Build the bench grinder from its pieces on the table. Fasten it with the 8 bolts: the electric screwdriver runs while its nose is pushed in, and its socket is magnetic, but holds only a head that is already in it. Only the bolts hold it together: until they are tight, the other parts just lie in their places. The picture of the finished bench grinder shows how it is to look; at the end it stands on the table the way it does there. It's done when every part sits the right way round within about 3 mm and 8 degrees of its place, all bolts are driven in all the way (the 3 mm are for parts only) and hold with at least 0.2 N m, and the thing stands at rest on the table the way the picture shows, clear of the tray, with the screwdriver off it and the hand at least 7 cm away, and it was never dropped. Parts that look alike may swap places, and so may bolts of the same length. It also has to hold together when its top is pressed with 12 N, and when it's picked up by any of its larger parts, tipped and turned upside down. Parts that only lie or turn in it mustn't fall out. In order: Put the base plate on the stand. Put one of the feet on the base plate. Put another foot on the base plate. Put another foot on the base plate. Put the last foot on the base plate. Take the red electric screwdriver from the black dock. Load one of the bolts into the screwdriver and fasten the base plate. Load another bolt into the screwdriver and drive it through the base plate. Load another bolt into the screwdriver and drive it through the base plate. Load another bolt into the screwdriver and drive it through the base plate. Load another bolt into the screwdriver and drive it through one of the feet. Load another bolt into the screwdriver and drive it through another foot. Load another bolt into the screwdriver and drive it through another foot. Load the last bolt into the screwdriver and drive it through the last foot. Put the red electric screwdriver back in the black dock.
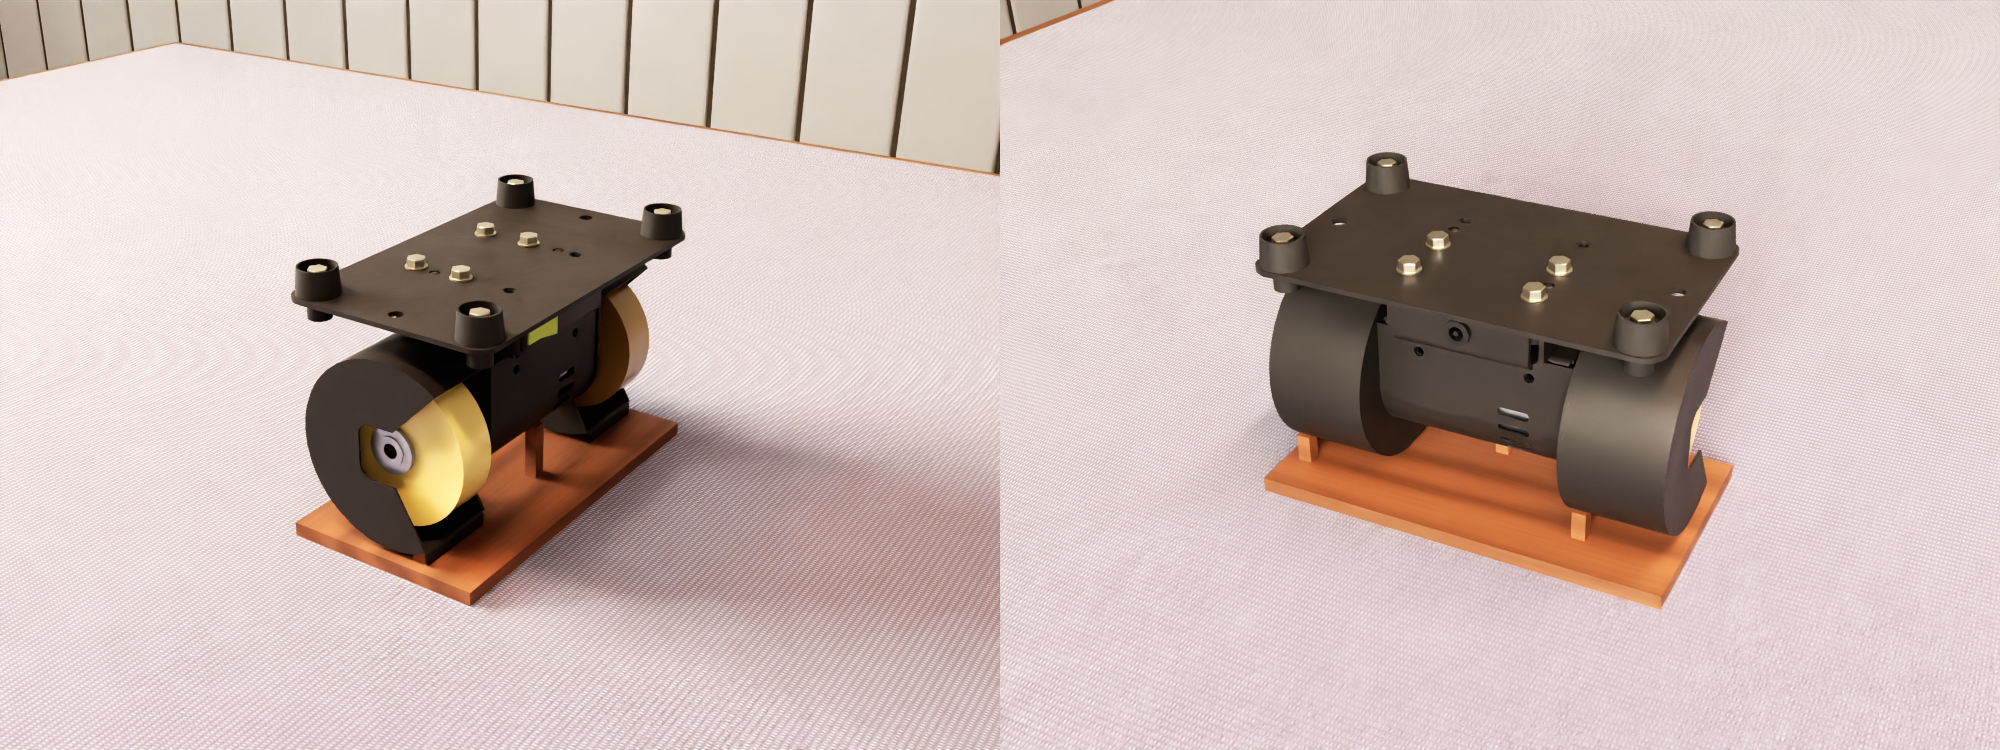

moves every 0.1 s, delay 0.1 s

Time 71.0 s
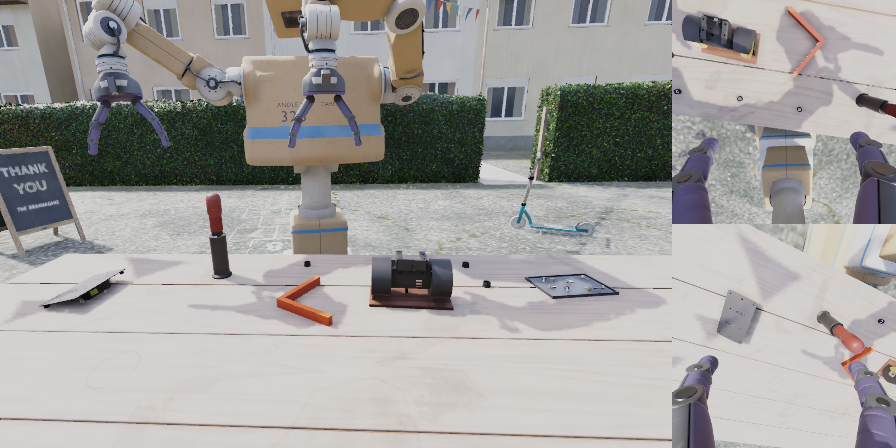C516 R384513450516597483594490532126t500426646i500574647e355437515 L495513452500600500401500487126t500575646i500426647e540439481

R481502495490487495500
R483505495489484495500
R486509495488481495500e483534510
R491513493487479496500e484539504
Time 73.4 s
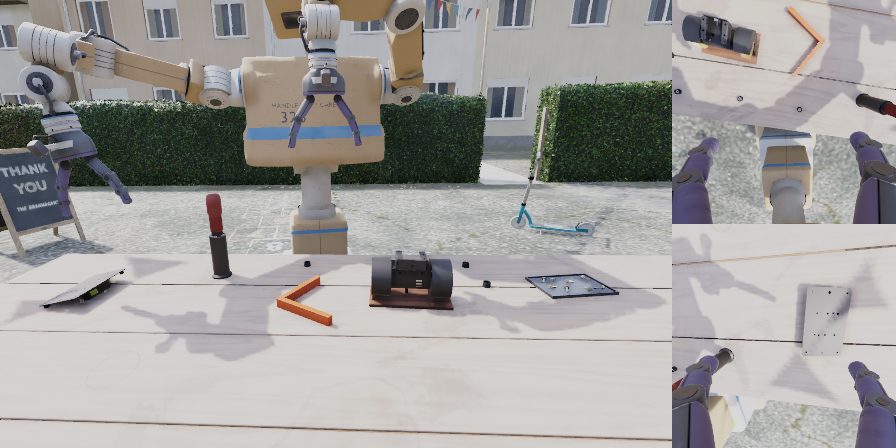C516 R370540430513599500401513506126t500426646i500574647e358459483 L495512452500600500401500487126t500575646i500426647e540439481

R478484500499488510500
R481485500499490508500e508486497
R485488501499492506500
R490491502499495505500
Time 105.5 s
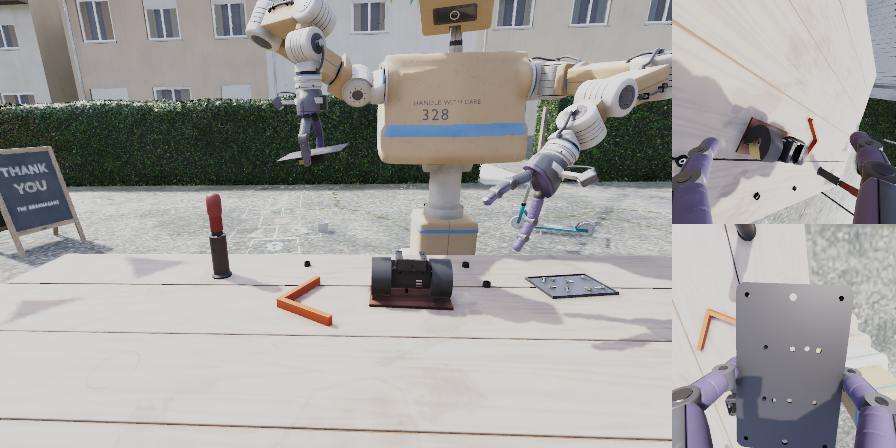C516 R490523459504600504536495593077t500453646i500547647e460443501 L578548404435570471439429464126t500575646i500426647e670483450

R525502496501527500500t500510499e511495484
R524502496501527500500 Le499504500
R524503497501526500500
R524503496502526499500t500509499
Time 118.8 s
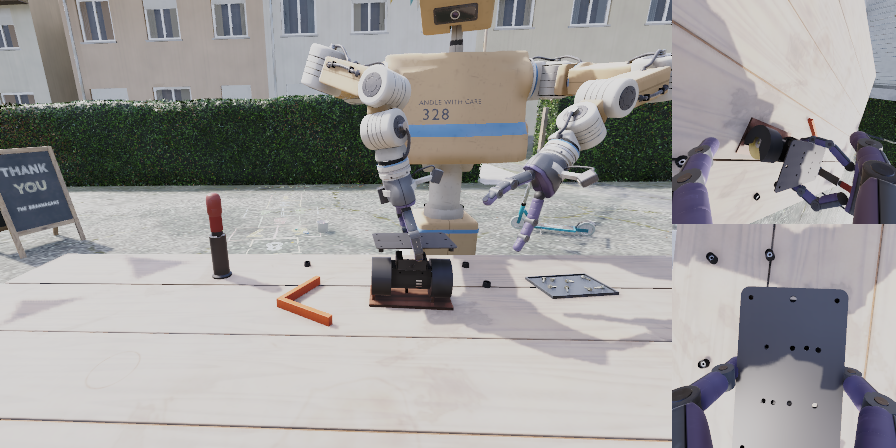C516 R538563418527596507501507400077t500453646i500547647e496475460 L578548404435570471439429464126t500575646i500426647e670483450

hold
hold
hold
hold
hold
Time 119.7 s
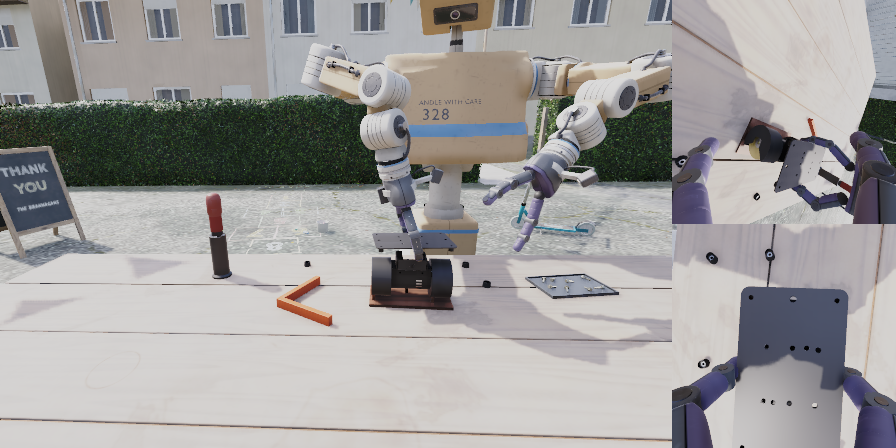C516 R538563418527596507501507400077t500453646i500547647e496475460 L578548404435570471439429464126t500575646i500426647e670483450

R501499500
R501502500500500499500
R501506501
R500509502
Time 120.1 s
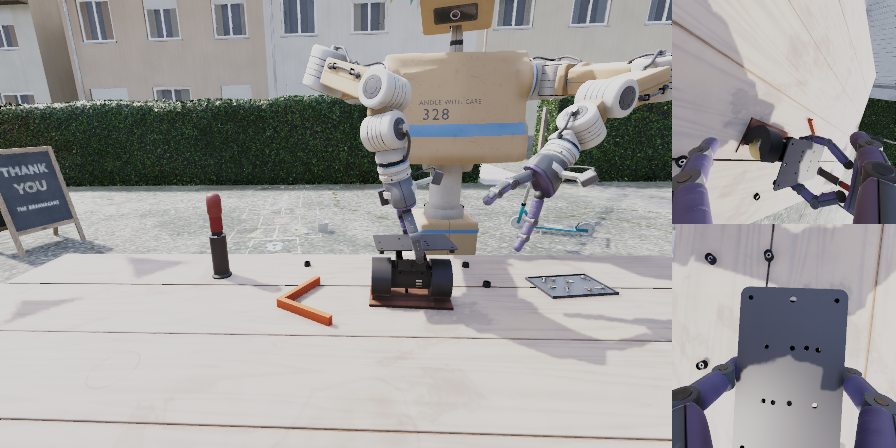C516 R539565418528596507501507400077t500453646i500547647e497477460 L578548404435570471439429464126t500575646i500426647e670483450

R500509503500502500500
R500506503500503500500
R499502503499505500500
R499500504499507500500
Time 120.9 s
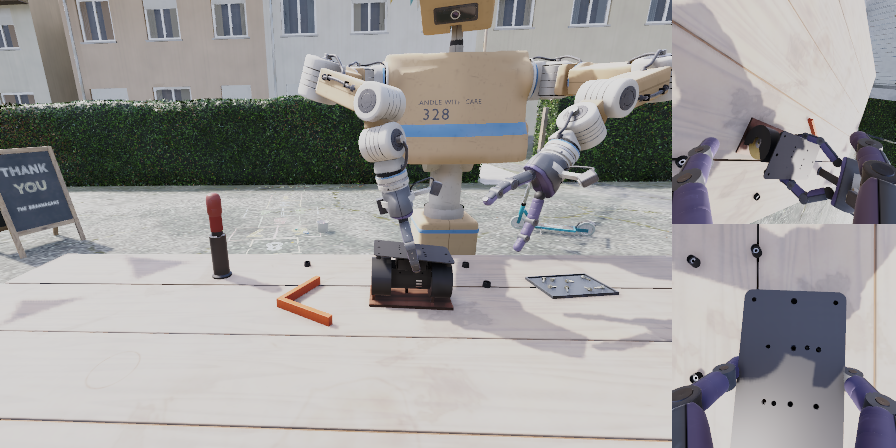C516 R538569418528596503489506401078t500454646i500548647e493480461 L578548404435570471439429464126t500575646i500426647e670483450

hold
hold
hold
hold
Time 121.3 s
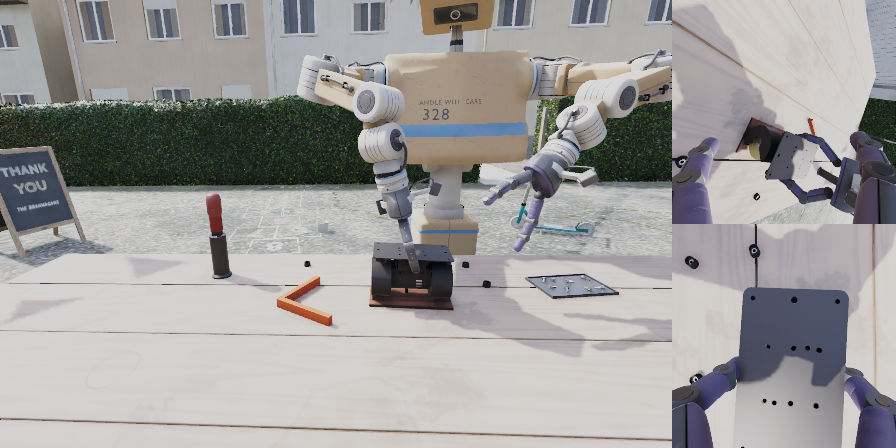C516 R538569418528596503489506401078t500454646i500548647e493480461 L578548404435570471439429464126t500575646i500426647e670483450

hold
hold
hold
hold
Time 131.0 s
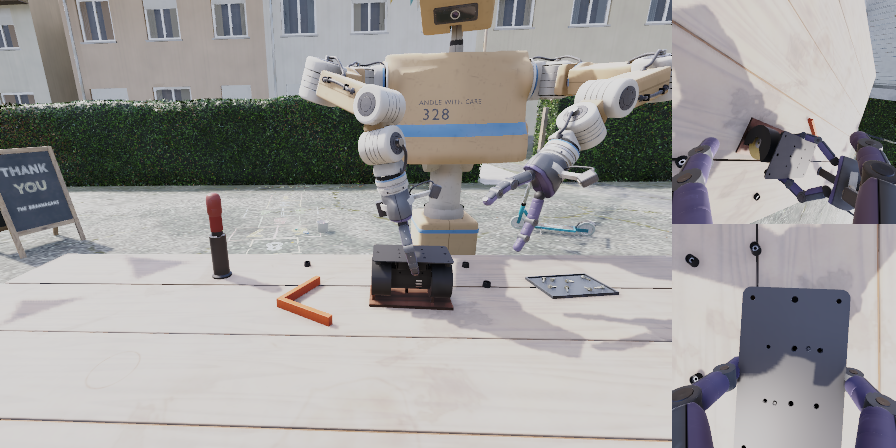C516 R538570419528596504489508401077t500455646i500549647e494481461 L578548404435570471439429464126t500575646i500426647e670483450

R502498503
R502498504
hold
R501498504500500500500
R500498504
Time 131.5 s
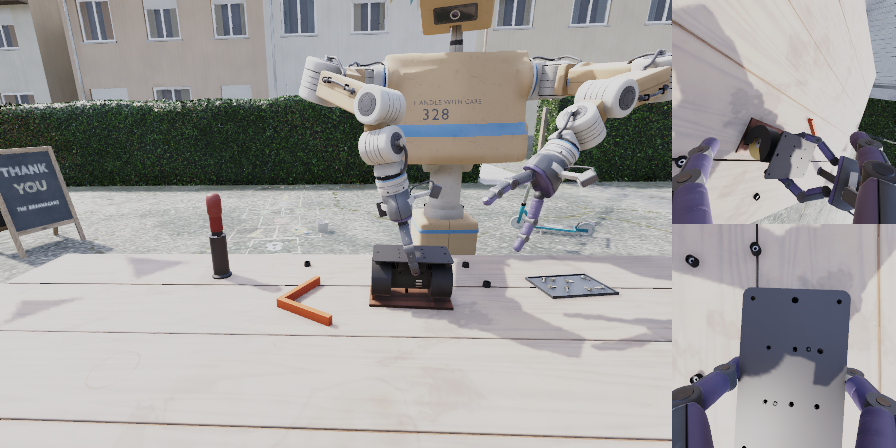C516 R538570419528596504489508401077t500455646i500549647e494481461 L578548404435570471439429464126t500575646i500426647e670483450

hold
hold
R500499503
R500498502
R501498502
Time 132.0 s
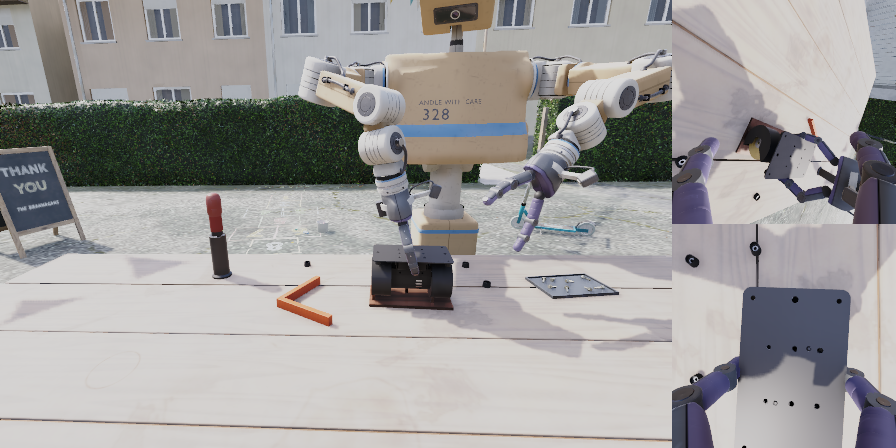C516 R538570419528596504489507401077t500455646i500549647e494481461 L578548404435570471439429464126t500575646i500426647e670483450

R502498502
hold
R501498503
R500499503
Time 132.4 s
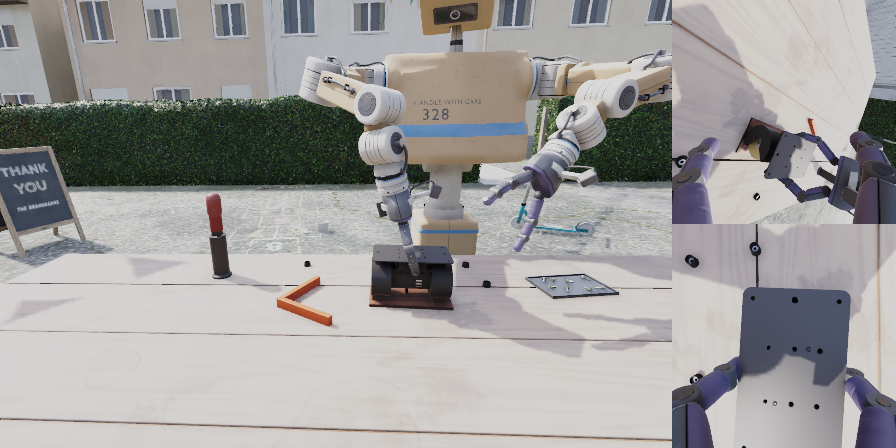C516 R538570419528596504489507401077t500455646i500549647e494481461 L578548404435570471439429464126t500575646i500426647e670483450

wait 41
R501499503t500506499i500487500
Rt500503500i500494501
Rt500499500i500501500
Rt500498500i500502500
hold
hold
Rt500496500i500502500
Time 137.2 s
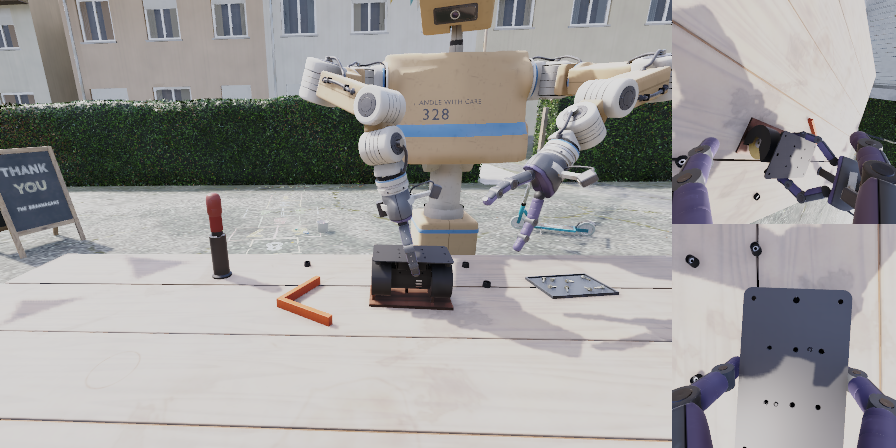C516 R538570419528596504489508401083t500453646i500553646e494481461 L578548404435570471439429464126t500575646i500426647e670483450

Rt500490500i500507500
Ri500508500
hold
Ri500499500
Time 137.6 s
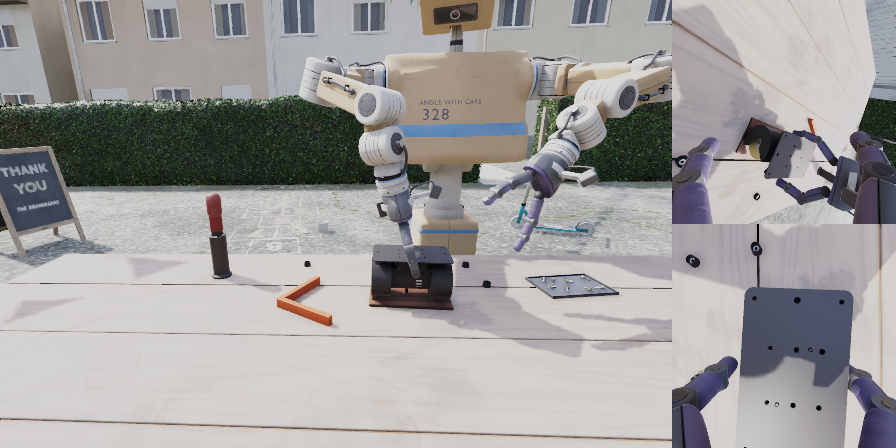C516 R538571419528596504489508401100t500444646i500560646e494481461 L578548404435570471439429464126t500575646i500426647e670483450

hold
R500498502t500496500i500500501
R500495502t500490500i500507500e503494499
R500490502t500496500i500502500
R500482502t500494500i500506500
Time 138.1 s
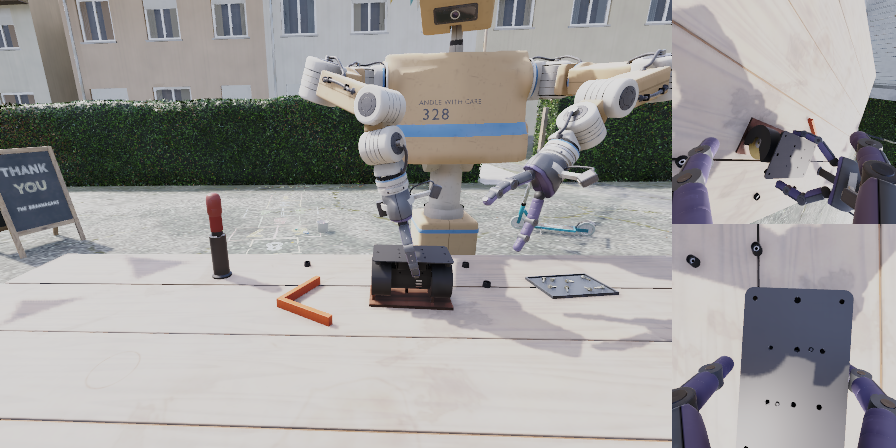C516 R538569419528596504489508401108t500437646i500562647e494479461 L578548404435570471439429464126t500575646i500426647e670483450

R500476502
R500474502
R499474502
R500480502
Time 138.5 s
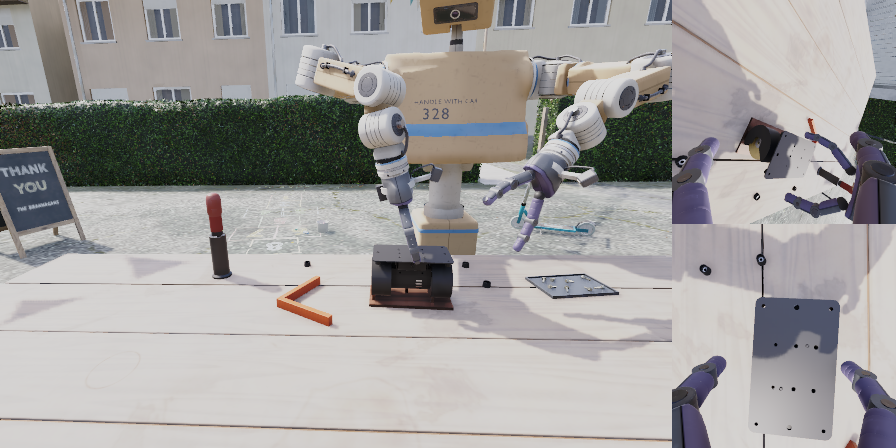C516 R538560419528596504489507401117t500433646i500566647e492473462 L578548404435570471439429464126t500575646i500426647e670483450

R500488502
R500493501
hold
hold
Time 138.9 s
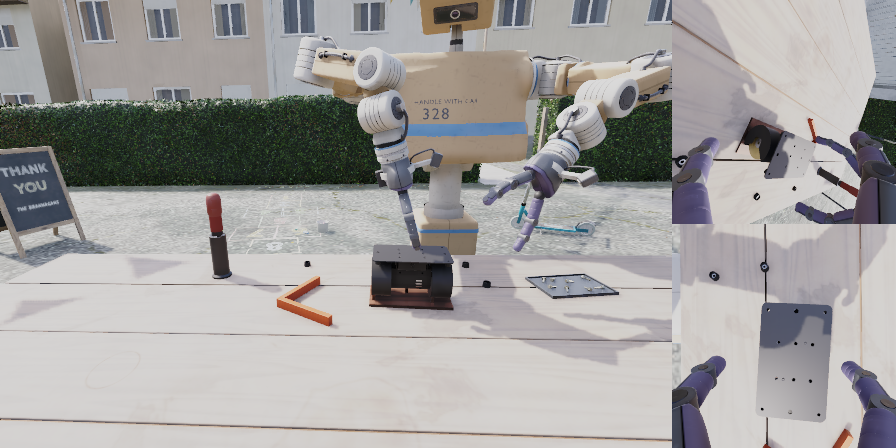C516 R538555419528596504489508401117t500433646i500566647e492471462 L578548404435570471439429464126t500575646i500426647e670483450

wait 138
Rt500498500i500502500
Rt500495500i500504500
Rt500494500i500506500
Rt500494500i500506500
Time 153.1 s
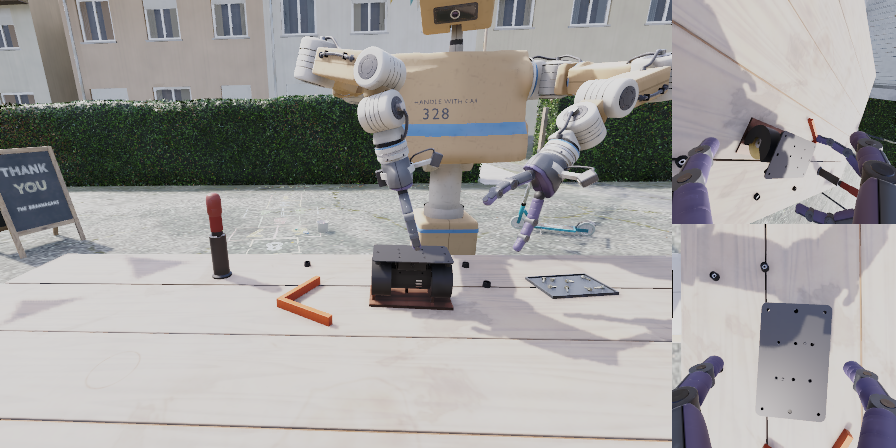C516 R538555419528596504489508401126t500429646i500571647e492471462 L578548404435570471439429464126t500575646i500426647e670483450

Rt500497500
Ri500501500
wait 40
Rt500502500i500498500
Rt500505502i500494502
Rt500514504i500480505
Rt500523505i500466506
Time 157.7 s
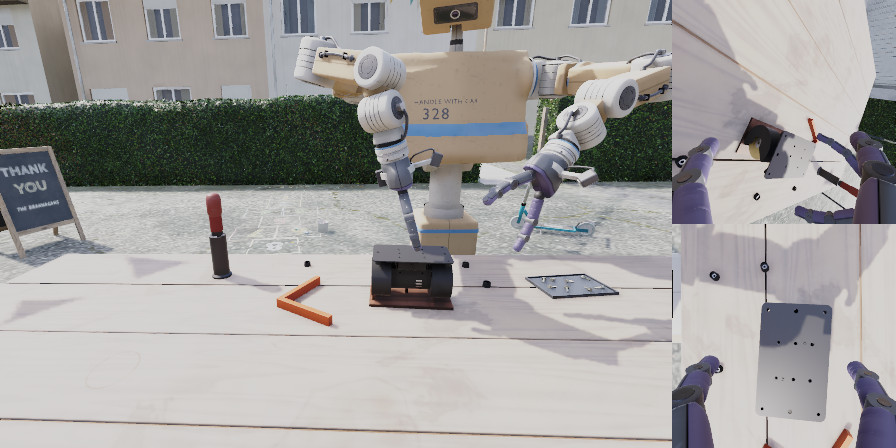C516 R538555419528596504489508401125t500429647i500570648e492471462 L578548404435570471439429464126t500575646i500426647e670483450

Rt500521503i500468504
Rt500490496i500514495
Rt500484495i500522494
Rt500491496i500519494
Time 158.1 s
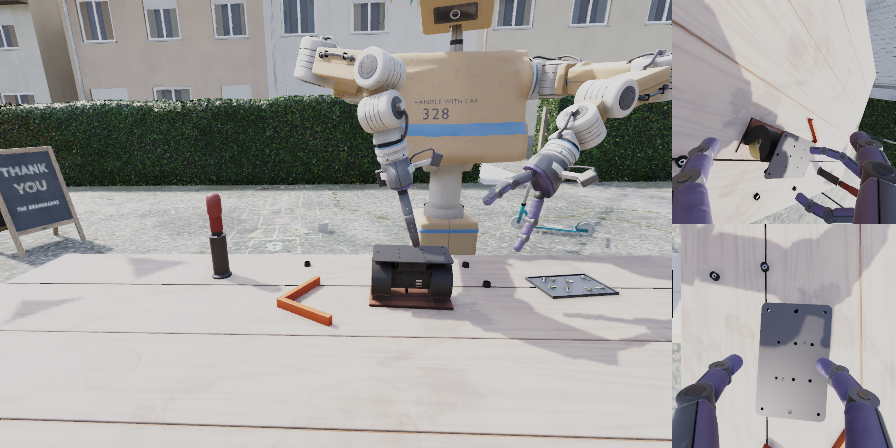C516 R538555419528596504489508401095t500440649i500551651e492471462 L578548404435570471439429464126t500575646i500426647e670483450

Rt500503498i500505497
Ri500499499
Rt500505500
Rt500507500i500489500
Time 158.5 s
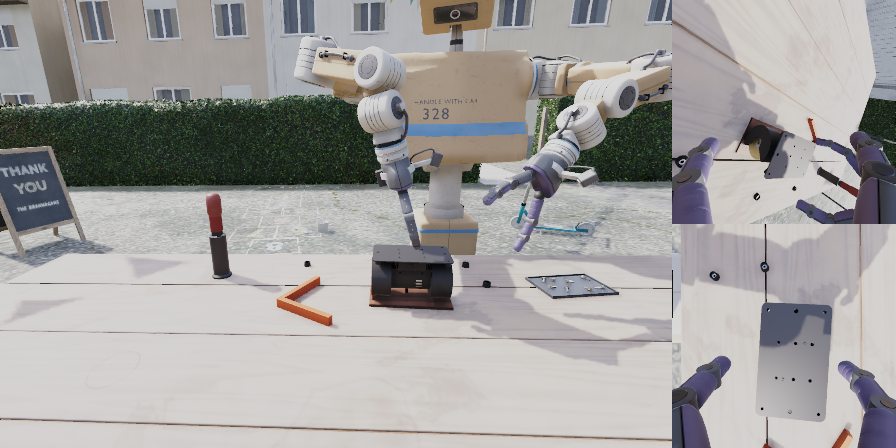C516 R538555419528596504489508401107t500439646i500562647e492471462 L578548404435570471439429464126t500575646i500426647e670483450

Rt500511500i500489500
Ri500489500
Rt500499500i500496500
Rt500507501i500483500
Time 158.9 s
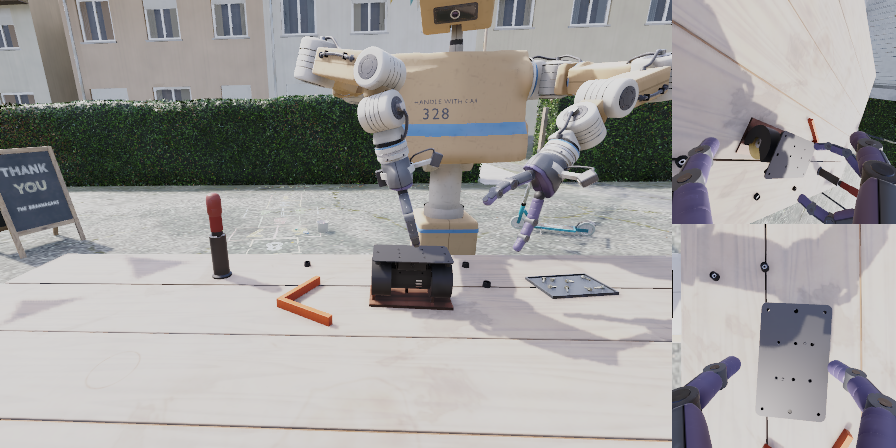C516 R538555419528596504489508401086t500448646i500551647e492471462 L578548404435570471439429464126t500575646i500426647e670483450

Rt500519499i500469496
Rt500529497i500460492
Rt500495499i500505498
R498499504499497501500t500494496i500513495
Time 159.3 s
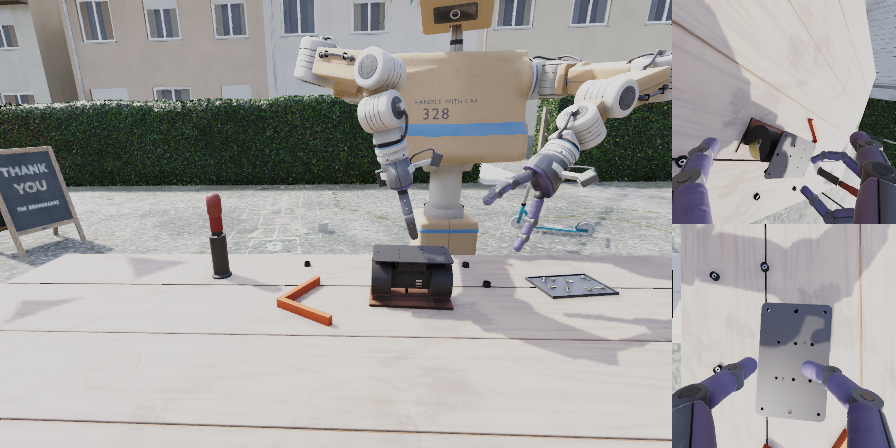C516 R538555419528596504489508401035t500468645i500520643e492471462 L578548404435570471439429464126t500575646i500426647e670483450

R493501507498493501500t500493493i500516493
R484503513497485501500t500508488i500498487
R475504519495477502500t500511488i500493490
R467505524493470503500t500509491i500491494
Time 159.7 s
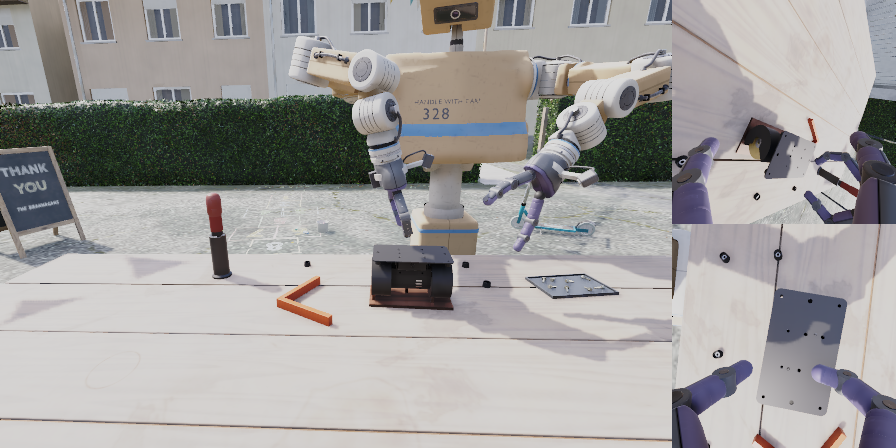C516 R531557424525597505511502401048t500466634i500530633e486470464 L578548404435570471439429464126t500575646i500426647e670483450

R462506527492465504500t500505496i500491498e475491515
R460507528492463504500t500502499i500495500
R461508529492462504500t500503500i500495500
R462509530492462504500t500506499i500497500
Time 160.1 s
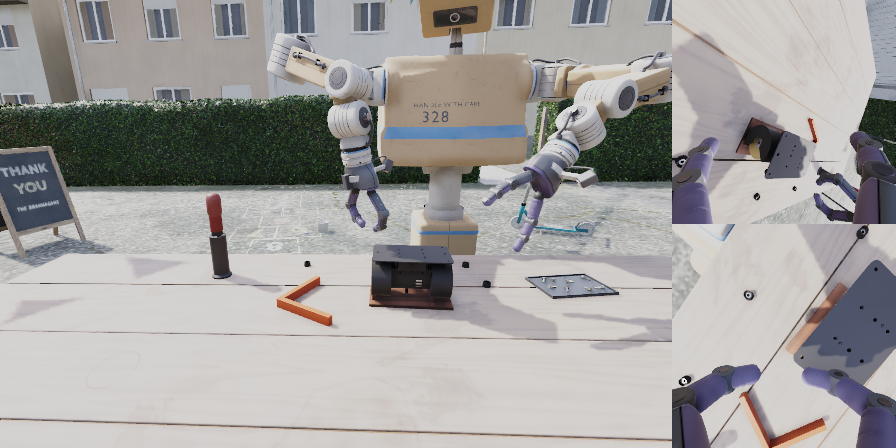C516 R514561436517599503562492422035t500472630i500523631e473467473 L578548404435570471439429464126t500575646i500426647e670484450

R462512533492462504500t500504499i500499499
R463514532492461504500t500506498i500494497
R464516530492461504500t500510496i500486493e473512528
R465520529492462504500t500514493i500479488e472520532
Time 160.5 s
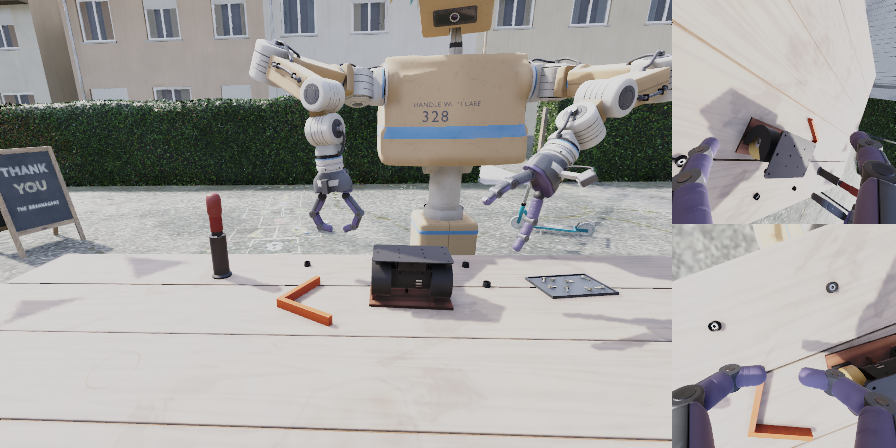C516 R498567450510599498595490470021t500480628i500517628e460470486 L578548404435570471439429464126t500575646i500426647e670484450

R465524529491462504500t500512495i500483491e473525536
R469527525491463504500t500495504i500510506
R474531520492466504500i500516509
R483530514494472504500i500516508e492519519
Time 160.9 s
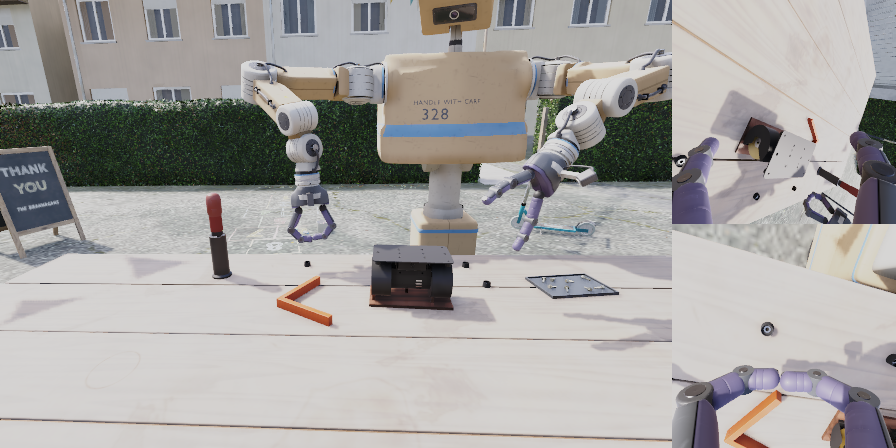C516 R484580461508599491597495526013t500483628i500513628e450479501 L578548404435570471439429464126t500575646i500426647e670483450

R490526510495480503500
R495519506497488501500
R499511503i500501501
R501504501499499500500
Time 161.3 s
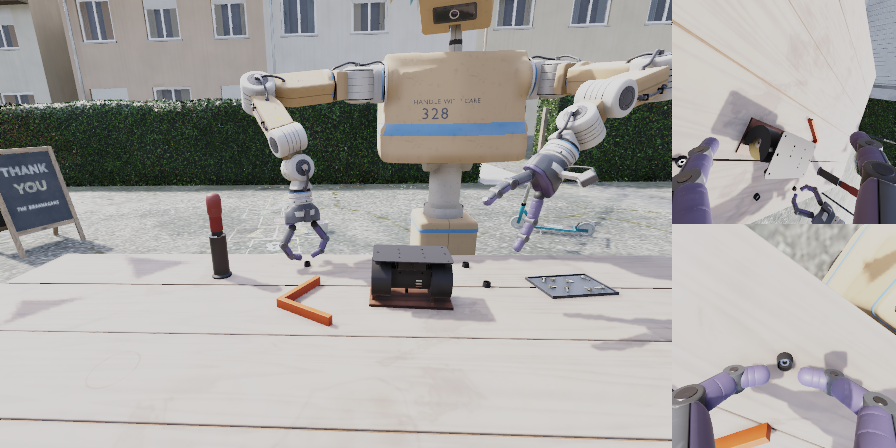C516 R481590463508599488589498545024t500479630i500520630e450484505 L578548404435570471439429464126t500575646i500426647e670483450

hold
hold
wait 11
R501500501
R502503501
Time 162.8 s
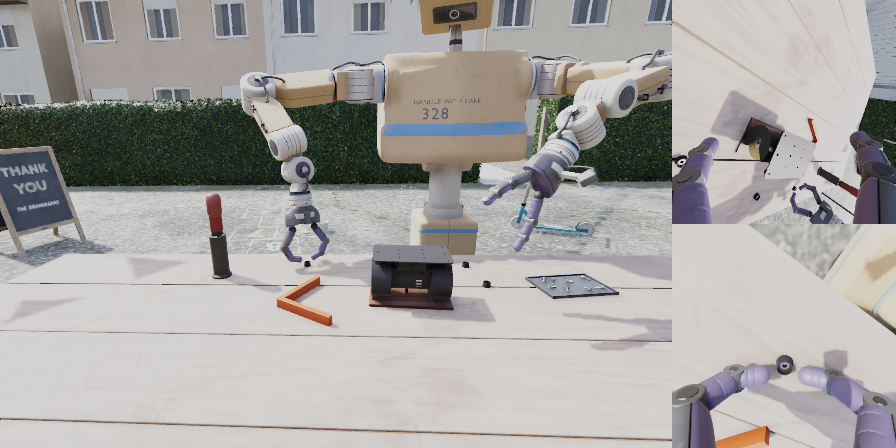C516 R481590463508599488589499545025t500479630i500520631e450484505 L578548404435570471439429464126t500575646i500426647e670483450

R502505501
R501506501
R501504501
R501501501
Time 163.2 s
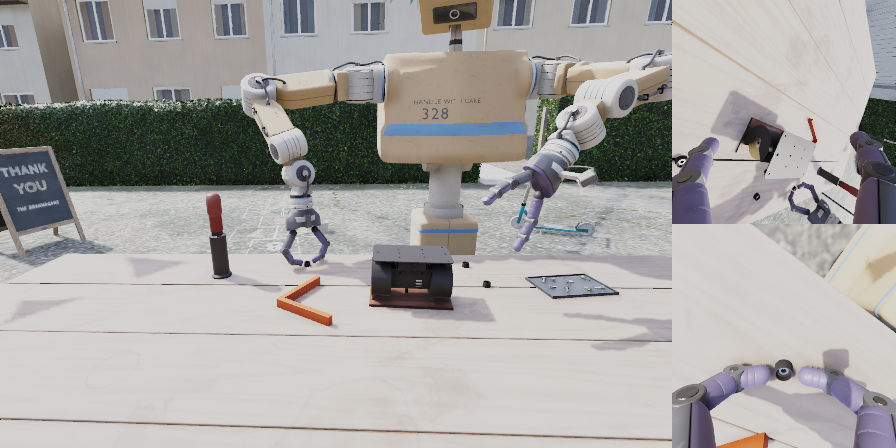C516 R481593463507599488589499545025t500479630i500520631e450486503 L578548404435570471439429464126t500575646i500426647e670483450

hold
hold
Rt500505500i500495500
hold
Rt500505500i500495500
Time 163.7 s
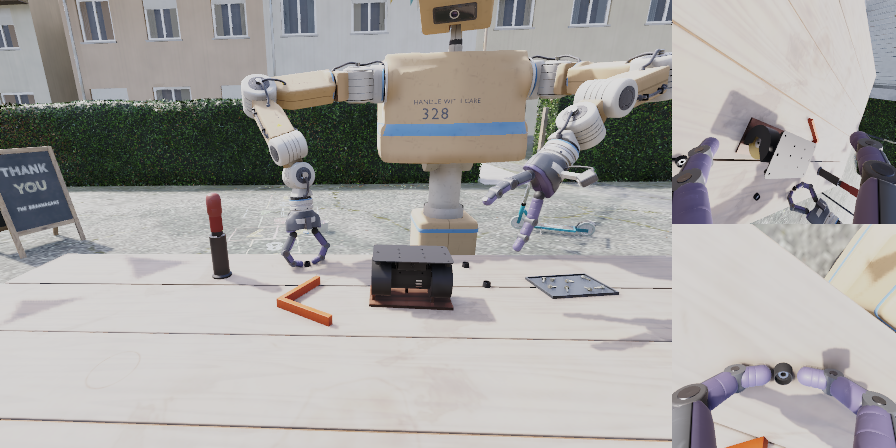C516 R481593463508599488589499545018t500483630i500517631e450486503 L578548404435570471439429464126t500575646i500426647e670483450

Rt500500499i500498499
Rt500500499i500498499
hold
hold
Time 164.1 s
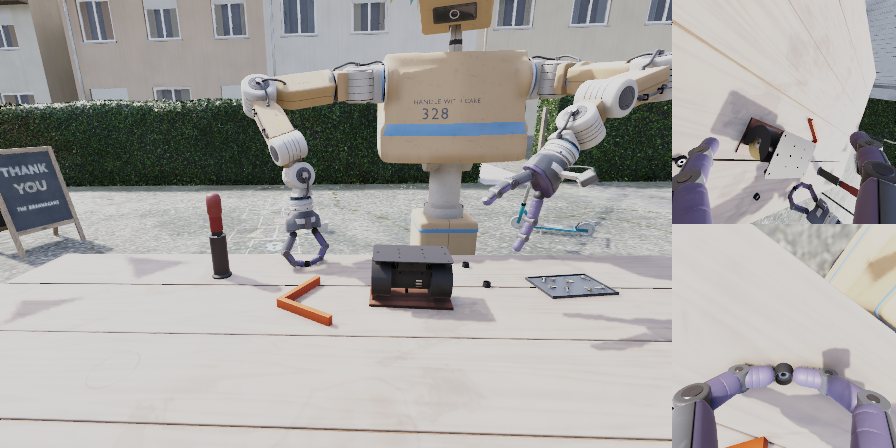C516 R481593463507599488589499545015t500484629i500515630e450486503 L578548404435570471439429464126t500575646i500426647e670483450

hold
Rt500501500
hold
hold
Ri500498499
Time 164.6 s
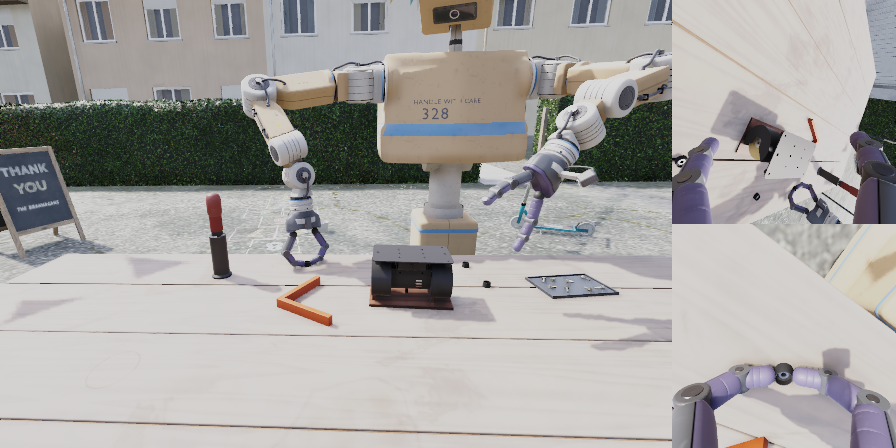C516 R481593463507599488589499545015t500484629i500515630e450486503 L578548404435570471439429464126t500575646i500426647e670483450

hold
hold
hold
Ri500499500
hold
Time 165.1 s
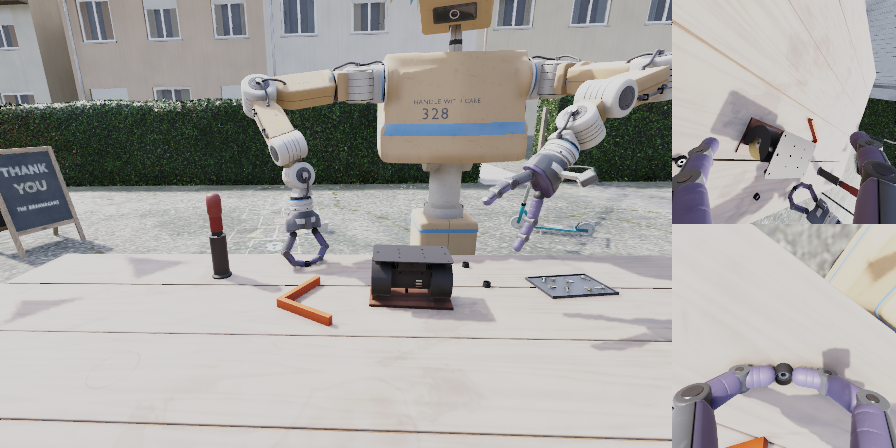C516 R481593463508599488589499545014t500484629i500515630e450486503 L578548404435570471439429464126t500575646i500426647e670483450

hold
Rt500501500
hold
hold
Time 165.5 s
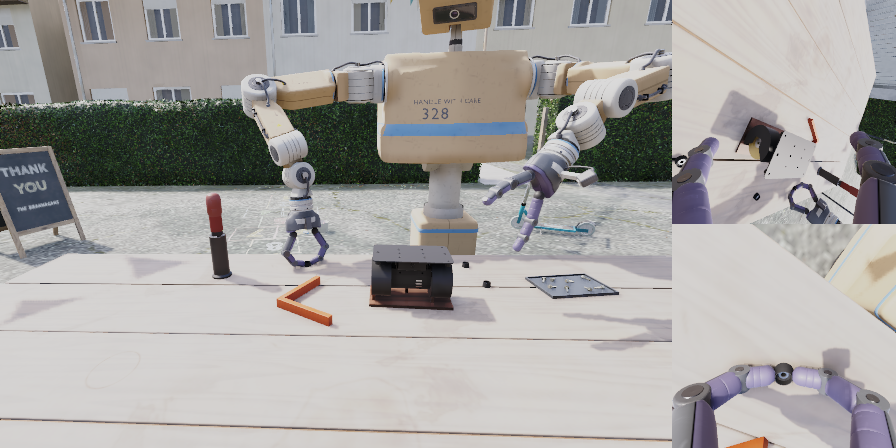C516 R481593463507599488589499545014t500484630i500515630e450486503 L578548404435570471439429464126t500575646i500426647e670483450

hold
Ri500498499
hold
hold
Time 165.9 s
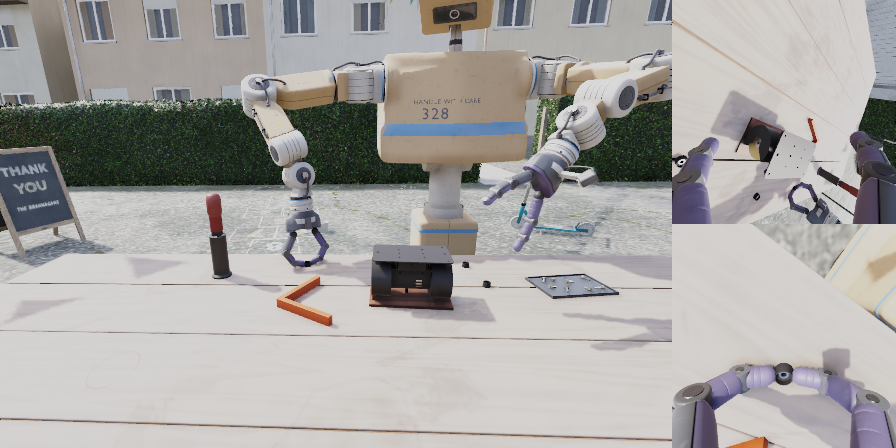C516 R481593463507599488589499545014t500484630i500515630e450486503 L578548404435570471439429464126t500575646i500426647e670483450

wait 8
Ri500499500
hold
hold
Rt500501499
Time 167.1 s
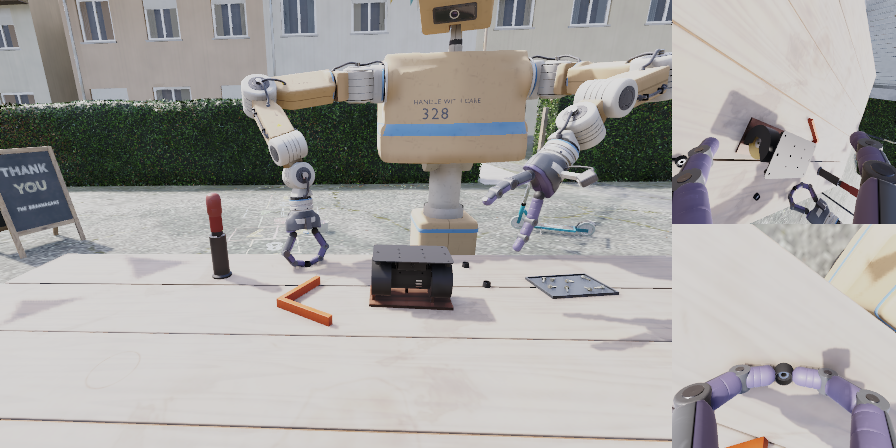C516 R481593463507599488589499545014t500484630i500515630e450486503 L578548404435570471439429464126t500575646i500426647e670483450

Ri500498499
hold
hold
R501497501
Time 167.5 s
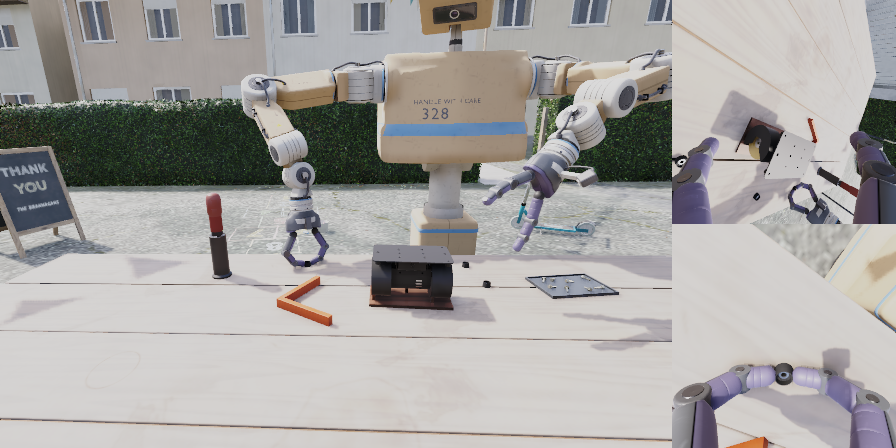C516 R481593463507599488589499545014t500485629i500515630e450486503 L578548404435570471439429464126t500575646i500426647e670483450

R501494501
R502489499500497500500
R504481497500492500500
R508472492500487500500
